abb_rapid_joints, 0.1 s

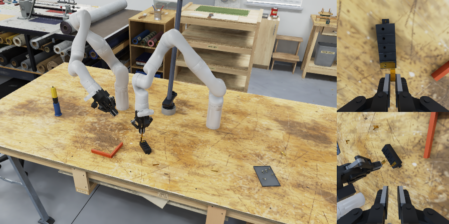R joints -43 32 -46 111 -27 49 19, 442 -189 215, 0 67 -74, 0 -74 -67, 13. L joints 71 44 48 91 -38 61 -54, 427 -25 122, 0 -2 -100, 66 -75 2, 7. Camera 1671 512 1078, -81 -25 -53, -31 95 3
T_ROB_R: MoveAbsJ [-42.5,32.0,-46.2,111.5,-26.6,49.1,19.2], vmax, fine, tool0;
T_ROB_R: g_MoveTo 13.0;
T_ROB_L: MoveAbsJ [71.4,44.3,48.2,91.0,-37.7,61.2,-54.4], vmax, fine, tool0;
T_ROB_L: g_MoveTo 6.7;

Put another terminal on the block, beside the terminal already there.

T_ROB_R: MoveAbsJ [-42.5,31.9,-46.2,111.5,-26.6,49.0,19.2], vmax, fine, tool0;
T_ROB_L: MoveAbsJ [71.3,46.6,47.9,91.5,-38.9,59.8,-56.5], vmax, fine, tool0;
T_ROB_L: g_MoveTo 0.0;
